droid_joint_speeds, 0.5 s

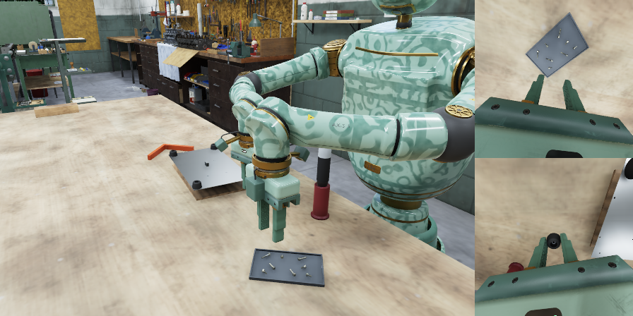R joints 87 23 -84 91 110 -109 90, 525 -82 826, 1 1 -100, 21 -98 -1, 26. L joints 90 22 -74 63 114 -117 78, 632 174 872, 0 1 -100, 0 100 1, 38. Torso joints 240. Base. Camera 958 655 1251, -44 -82 -37, -88 48 -2

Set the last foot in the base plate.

[-0.03, 0.57, 0.08, 0.54, 0.09, -0.07, -0.49, 0.81, 0.00, 0.00, 0.00, 0.00, 0.00, 0.00, 0.00, 0.65, 0.000, 0.000, 0.000, 0.000]
